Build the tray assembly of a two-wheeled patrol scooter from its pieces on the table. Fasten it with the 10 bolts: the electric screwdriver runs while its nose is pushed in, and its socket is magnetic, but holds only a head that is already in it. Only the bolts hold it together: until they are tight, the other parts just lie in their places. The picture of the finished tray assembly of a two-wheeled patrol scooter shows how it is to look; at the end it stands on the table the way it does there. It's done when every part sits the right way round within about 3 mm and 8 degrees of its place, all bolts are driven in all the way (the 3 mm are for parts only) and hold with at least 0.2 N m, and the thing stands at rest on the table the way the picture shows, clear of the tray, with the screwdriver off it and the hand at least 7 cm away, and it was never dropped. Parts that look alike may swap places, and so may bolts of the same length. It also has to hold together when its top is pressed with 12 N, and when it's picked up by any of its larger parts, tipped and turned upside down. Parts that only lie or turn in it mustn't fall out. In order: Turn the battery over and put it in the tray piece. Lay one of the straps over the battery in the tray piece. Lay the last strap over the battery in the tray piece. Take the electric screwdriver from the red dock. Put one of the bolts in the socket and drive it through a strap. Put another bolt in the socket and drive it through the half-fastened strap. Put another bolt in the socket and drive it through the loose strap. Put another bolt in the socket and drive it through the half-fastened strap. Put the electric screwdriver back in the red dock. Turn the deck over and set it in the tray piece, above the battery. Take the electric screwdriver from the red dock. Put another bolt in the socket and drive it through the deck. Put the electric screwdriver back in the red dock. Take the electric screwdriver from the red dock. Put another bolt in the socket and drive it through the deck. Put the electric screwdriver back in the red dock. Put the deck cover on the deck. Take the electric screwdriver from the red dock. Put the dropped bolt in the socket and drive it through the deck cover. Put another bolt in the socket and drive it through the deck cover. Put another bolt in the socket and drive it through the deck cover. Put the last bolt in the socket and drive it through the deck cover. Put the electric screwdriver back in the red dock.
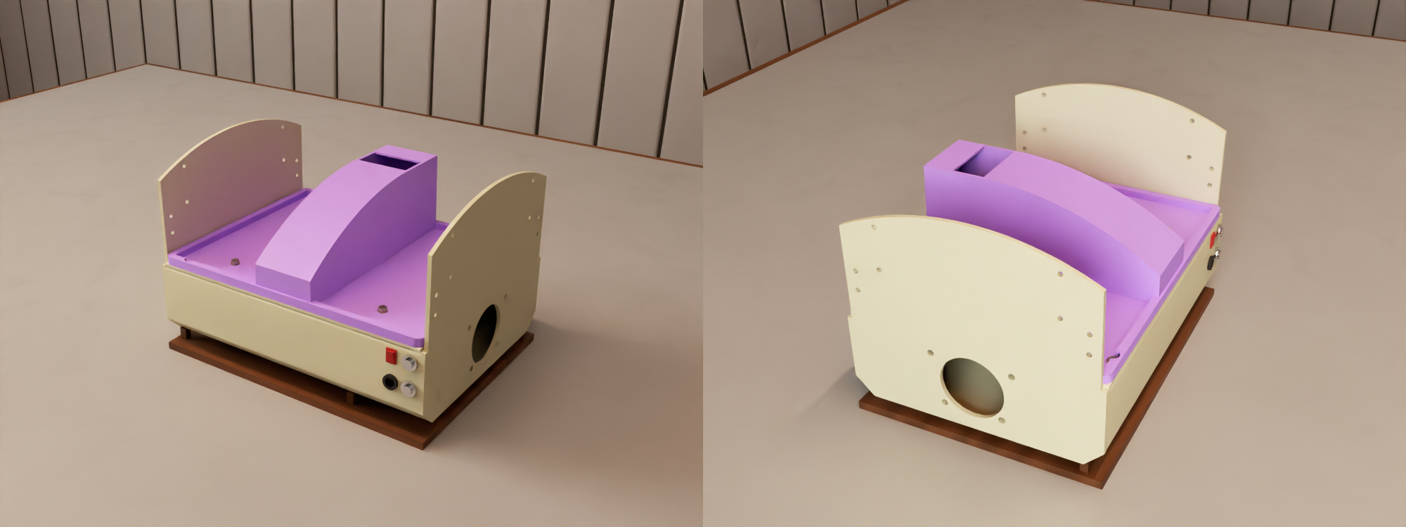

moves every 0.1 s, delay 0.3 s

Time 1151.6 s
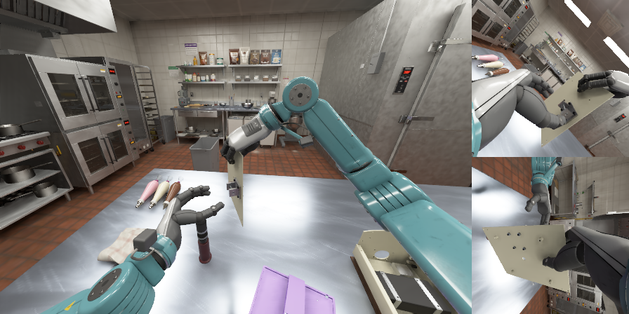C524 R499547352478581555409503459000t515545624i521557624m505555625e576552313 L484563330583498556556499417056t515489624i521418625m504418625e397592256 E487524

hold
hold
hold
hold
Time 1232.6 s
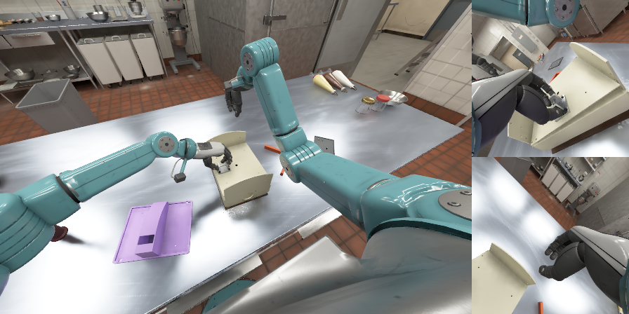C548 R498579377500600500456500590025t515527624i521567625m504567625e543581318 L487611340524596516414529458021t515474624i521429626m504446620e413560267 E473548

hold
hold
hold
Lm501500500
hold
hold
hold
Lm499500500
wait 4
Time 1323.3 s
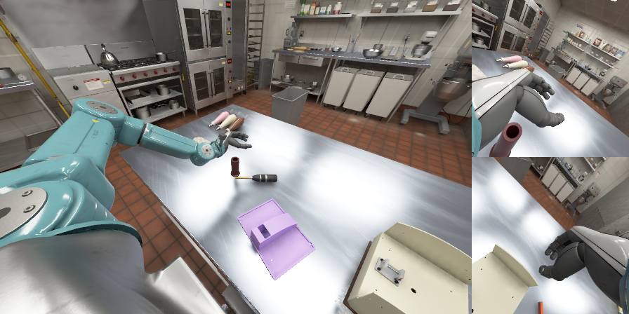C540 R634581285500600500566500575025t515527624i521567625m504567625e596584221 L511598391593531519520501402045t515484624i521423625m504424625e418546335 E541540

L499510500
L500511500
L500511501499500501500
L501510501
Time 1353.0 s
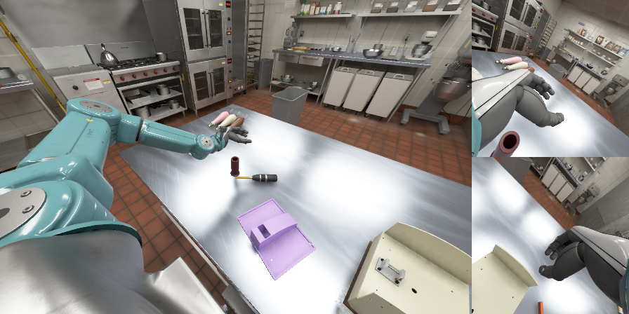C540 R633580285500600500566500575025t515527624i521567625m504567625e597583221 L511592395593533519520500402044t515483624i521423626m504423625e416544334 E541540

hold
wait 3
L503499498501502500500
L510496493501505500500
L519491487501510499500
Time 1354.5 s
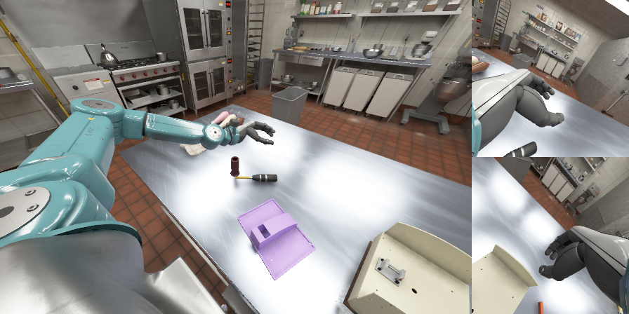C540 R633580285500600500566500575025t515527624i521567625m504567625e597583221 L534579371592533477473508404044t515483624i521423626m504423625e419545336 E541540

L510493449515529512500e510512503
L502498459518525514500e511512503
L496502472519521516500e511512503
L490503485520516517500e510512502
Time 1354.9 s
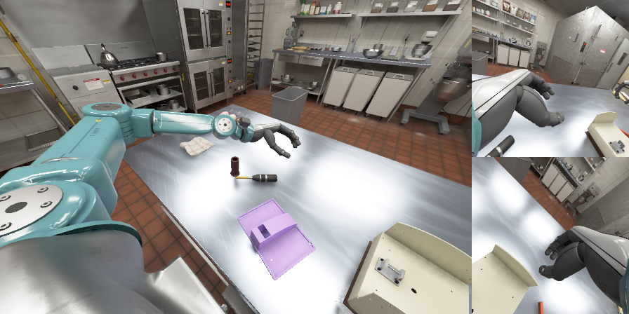C540 R634581285500600500566500575025t515527624i521567625m504567625e596584221 L543575346569549447433516428044t515483624i521423626m504423625e423547338 E541540

L485504498521510518500e509513501
L482503511521504518500e508513500
L479501521520498517500e508513500
L476499527519493516500e506513499
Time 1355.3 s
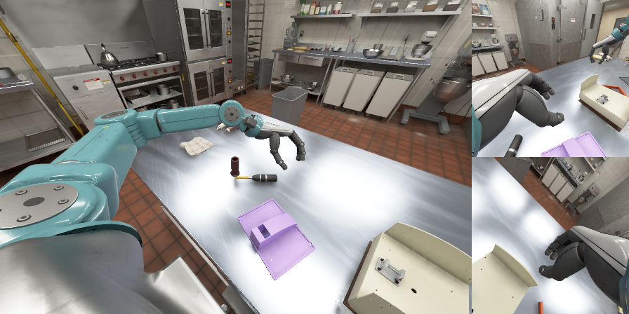C540 R634581285500600500566500575025t515527624i521567625m504567625e596584221 L539576336538578450412514454044t515483624i521423626m504423625e428552339 E541540

L474496531517490515500e506513499
L472493532514487513500e505512499
L470493530511485511500e504512498
L470493527509484510500e503510498
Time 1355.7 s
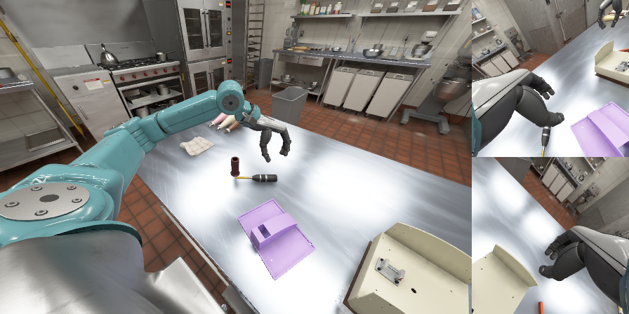C540 R634581285500600500566500575025t515527624i521567625m504567625e596584221 L529578347518596477412506453044t515483624i521423626m504423625e431558338 E541540

L472493522507485509500e503508498
L475494517505487507500e503507499
L480495513503490505500e502506499
L486497509502493503500
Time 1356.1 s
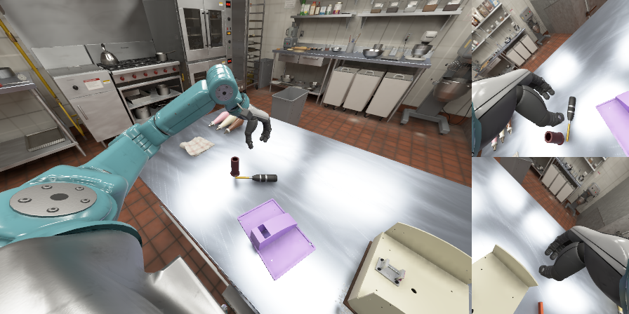C540 R634580285500600500566500575025t515527624i521567625m504567625e596583221 L517575359508599493422502437044t515483624i521423626m504423625e432563337 E541540

L492498505501496502500e501501499
hold
hold
hold
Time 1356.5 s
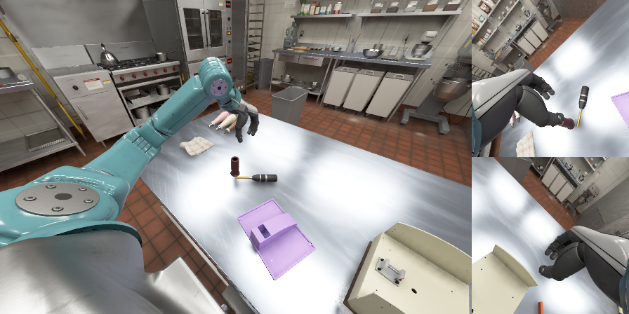C540 R634580285500600500566500575025t515527624i521567625m504567625e596583221 L508573365501600500434500425044t515483624i521423626m504423625e432565337 E541540

hold
hold
hold
hold
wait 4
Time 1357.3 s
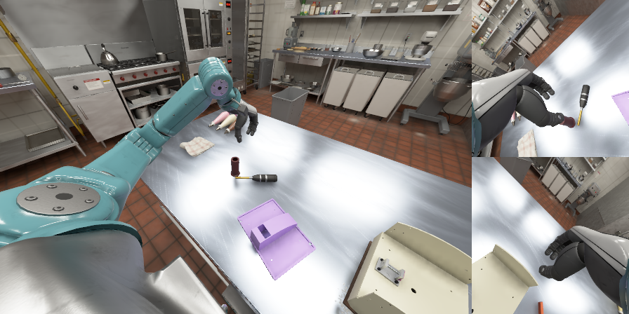C540 R634581285500600500566500575025t515527624i521567625m504567625e596584221 L508573365500600500434500425044t515483624i521423626m504423625e433566337 E541540

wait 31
L501501500500499500500
L505508501500496500500
L511516503500493500500t500502500i500498500m500497500
L517526506500489500500t500508500i500492500m500492500
L520533508501486500500t500508500m500492500
L520538508501485500500
L519539507500484500500
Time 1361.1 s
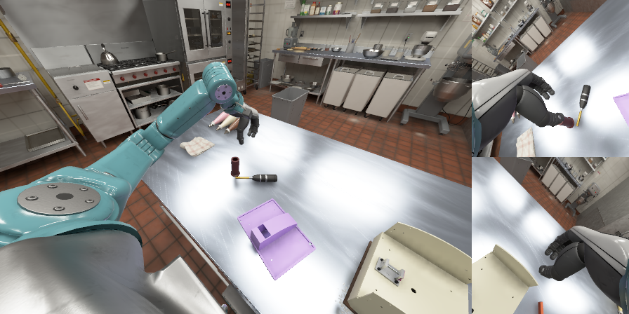C540 R634581285500600500566500575025t515527624i521567625m504567625e597584221 L509575366500600500437500422045t515483624i521423626m504423625e435568337 E541540

L520539508500484500500
L520538508501484500500
L520537508501484500500
L519536508501484500500
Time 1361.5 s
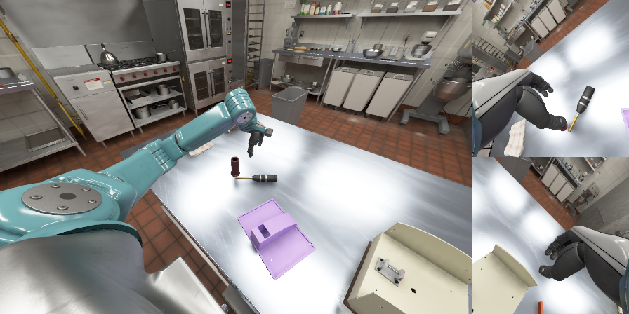C540 R634581285500600500566500575025t515527624i521567625m504567625e596584221 L518592369500600499457499410060t515491624i521415626m504415625e443575335 E541540

L520535508501485500500
L520533507501486500500
L517526505500489500500
L512516504500492500500
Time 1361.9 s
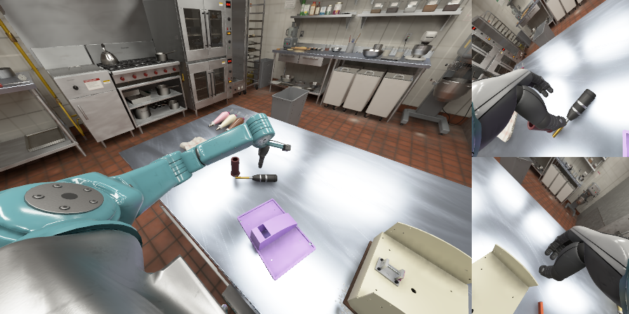C540 R634581285500600500566500575025t515527624i521567625m504567625e596584221 L527608373500600500480499402061t515491624i521415626m504415625e454582332 E541540

L506508502
hold
hold
hold
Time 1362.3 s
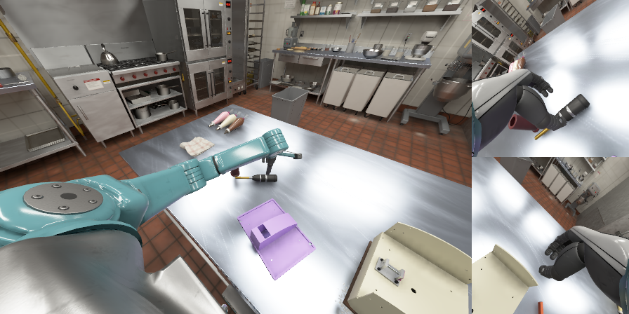C540 R634581285500600500566500575025t515527624i521567625m504567625e596584221 L534619375499600499497499400061t515491624i521415626m504415625e465585328 E541540

hold
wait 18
L500505500t500497500
L499514500t501491500i500504500m500502500
L499522499t501483499i499509499m500505499e496506497
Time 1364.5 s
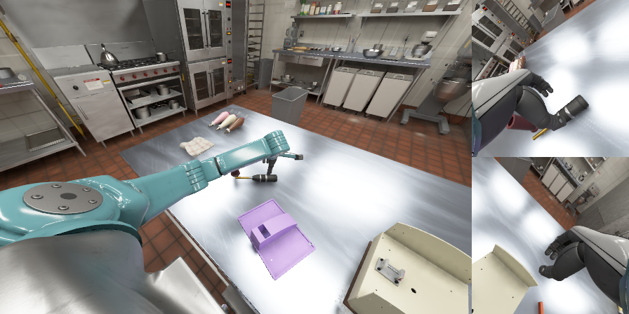C540 R634581285500600500566500575025t515527624i521567625m504567625e596584221 L534620375499600500497500400061t515491624i521415626m504415625e465585328 E541540

L500523498501500499500t501478497i499514499m500508499
L501522498t500506500i500498500m500501500
L501520497
L501518498
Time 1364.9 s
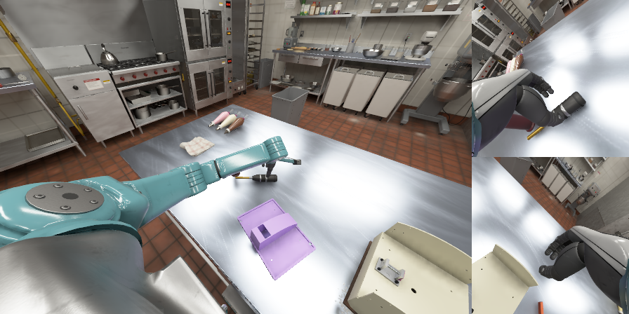C540 R634581285500600500566500575025t515527624i521567625m504567625e596584221 L534626375499600500497500400044t516479624i521422625m504418625e464587327 E541540

L501518500
L500514501m500499500
hold
hold
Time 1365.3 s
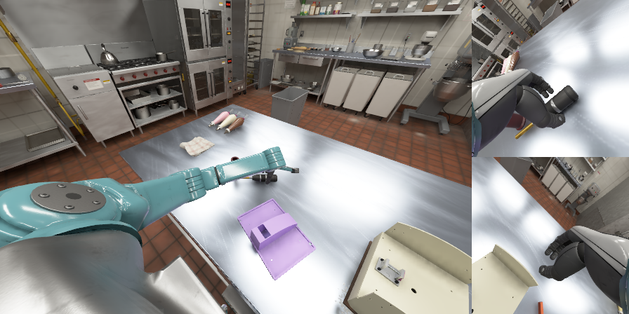C540 R634581285500600500566500575025t515527624i521567625m504567625e596584221 L534634374500600500497500400054t515487624i521418625m504418625e464590325 E541540

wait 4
Lt500495500i500504500m500504500
Lt500494500i500505500m500505500
Li500505500m500505500
Lt500496500i500505500m500505500
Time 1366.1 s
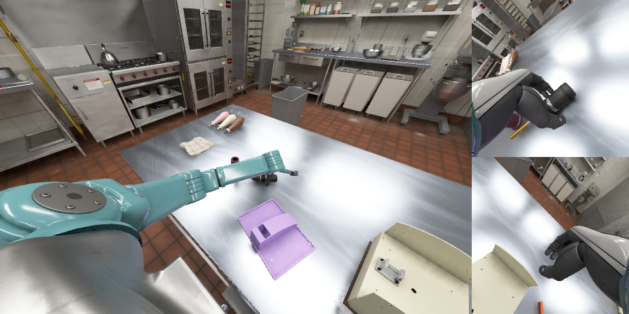C540 R634581285500600500566500575025t515527624i521567625m504567625e596584221 L534637374500600500497500400055t515488624i521418625m504418625e464591324 E541540

Lt500496500i500505500m500505500
Li500505500m500505500
Lt500497500i500505500m500505500
Lt500497500i500505500m500505500
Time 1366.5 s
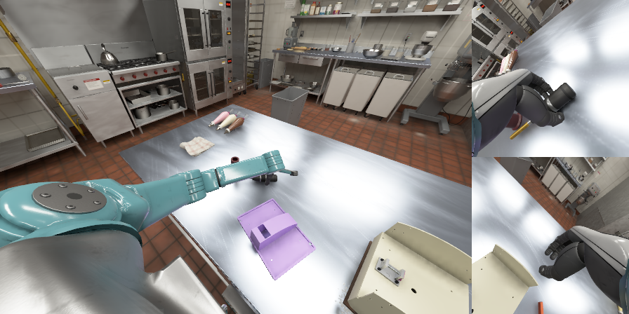C540 R634581285500600500566500575025t515527624i521567625m504567625e596584221 L534637374500600500497500400042t516482624i521424625m504425625e464591324 E541540

Lt500496500i500503500m500499500
Li500499500m500498500
Lt500499500i500502500m500501500
Lt500494499i500507498m500505499
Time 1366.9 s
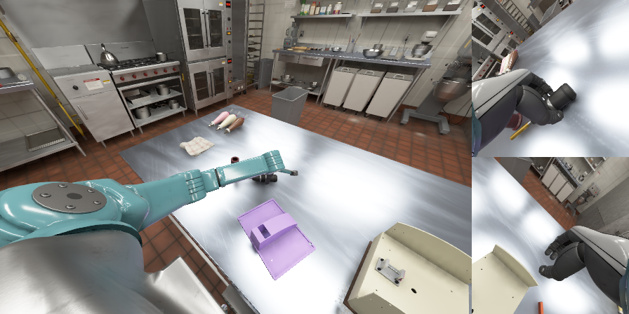C540 R634581285500600500566500575025t515527624i521567625m504567625e596584221 L534637374500600501497501400033t516478624i521430626m504430625e464591324 E541540

Lt500489497i500512497m500507498
Lt501486496i499511497
Lt501485497i499510498m500505499
Lt501485497
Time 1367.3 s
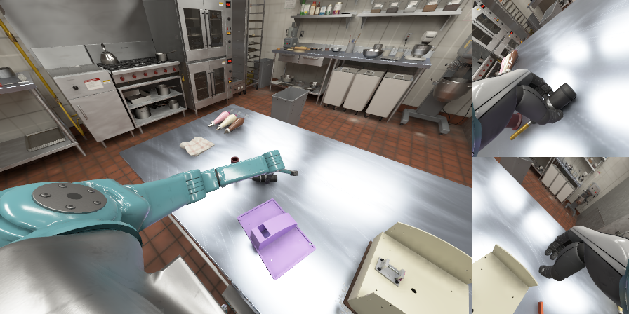C540 R634581285500600500566500575025t515527624i521567625m504567625e596584221 L534637374500600500497500400031t516477624i521431625m504430625e464591324 E541540

hold
L500500500
hold
hold
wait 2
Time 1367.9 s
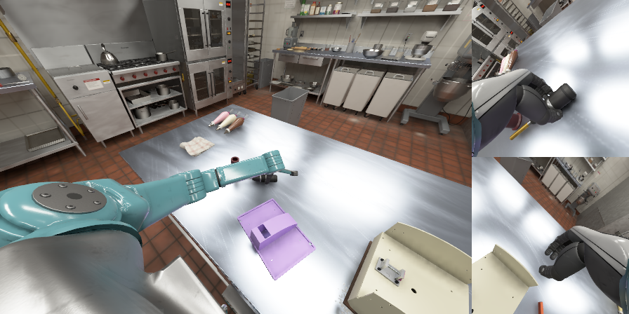C540 R634581285500600500566500575025t515527624i521567625m504567625e596584221 L534637374500600500497500400029t515476624i521432625m504431625e464591324 E541540

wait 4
L500494500
L499485500
L499472501
L500461501
L500454500e502484512
L500453499
L500453499
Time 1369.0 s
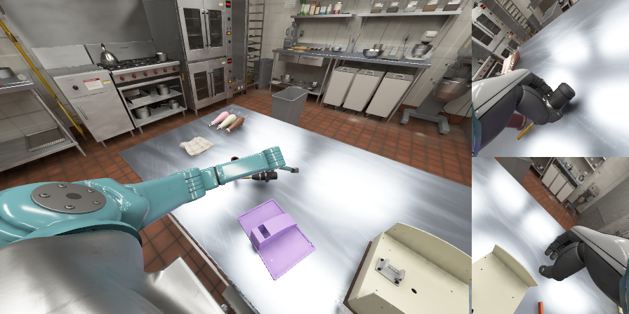C540 R634581285500600500566500575025t515527624i521567625m504567625e596584221 L534631374500600500497500400029t515476624i521432625m504431625e464589325 E541540

L500456500
L500463501
L500473501
L500483501
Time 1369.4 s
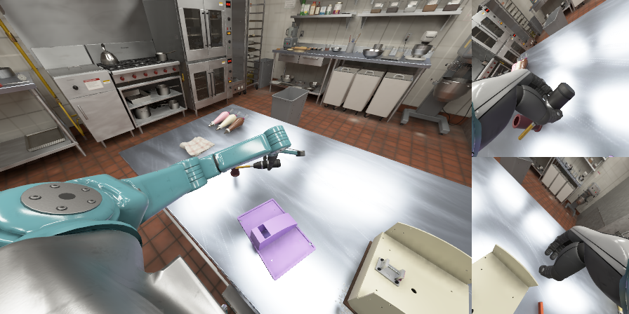C540 R634581285500600500566500575025t515527624i521567625m504567625e596584221 L534612374500600501497501400029t515476624i521432625m504431626e465583330 E541540

hold
hold
hold
hold
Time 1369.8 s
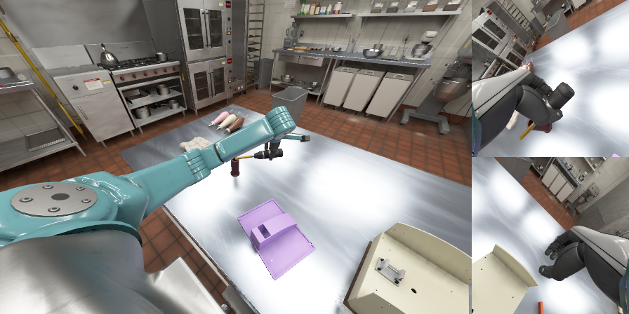C540 R634581285500600500566500575025t515527624i521567625m504567625e596584221 L534601374500600501497501400029t515476624i521432625m504431626e467579332 E541540

hold
hold
hold
hold
hold
Lm500506498
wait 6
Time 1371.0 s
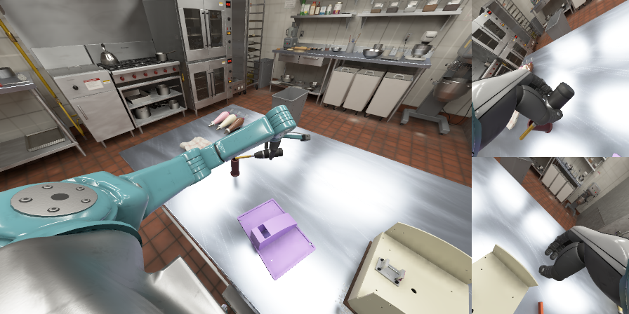C540 R634581285500600500566500575025t515527624i521567625m504567625e596584221 L534600375500600500497500400029t515476624i521432625m504431626e467578332 E541540

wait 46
Li500509498
hold
hold
hold
hold
hold
hold
hold
hold
hold
hold
hold
L500498500
L500494500500499497500
L500489499500498493500
L499484499500497489500
L498479499500497485500e486502502
L497477499500496483500
L496476499501496483500m501507497
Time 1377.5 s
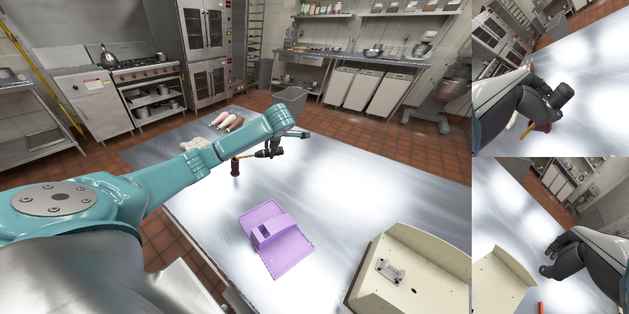C540 R634581285500600500566500575025t515527624i521567625m504567625e596584221 L534598374505600500499500400029t515476624i521432625m504431626e466579332 E541540

L496477500501496483500
L494479501501496483500
L490482502501497482500
L486485503502497482500m500506498
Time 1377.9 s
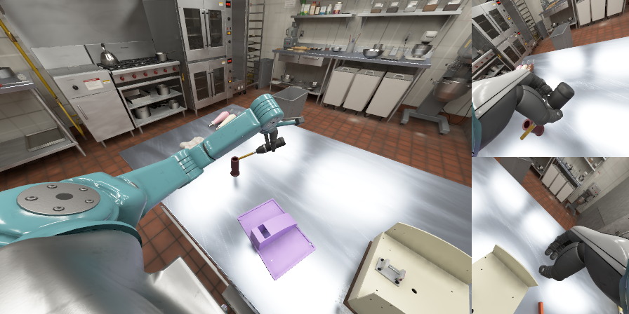C540 R634580285500600500566500575025t515527624i521567625m504567625e596583221 L534588374529596502504501400029t515476624i521432625m504431625e460580332 E541540

L482488505503496483500
L479491507503496483500e468511489
L477492507503496483500
L477493506504497483500
